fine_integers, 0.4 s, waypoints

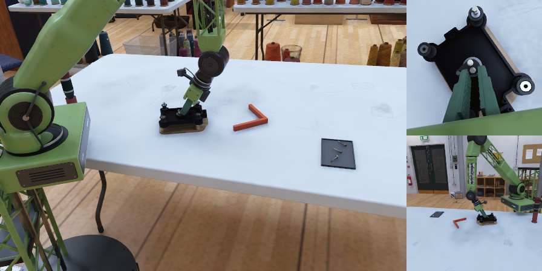R 511 188 46, -45 26 -85, 49 87 1, 14. Base. Camera 382 -969 653, 14 84 -52, 98 -21 -7
51140,18789,4595,-6548,-25186,-1943,1404,0,0,0

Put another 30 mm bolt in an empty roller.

51520,18542,5755,-6614,-25230,-1969,1262,-15,8,0
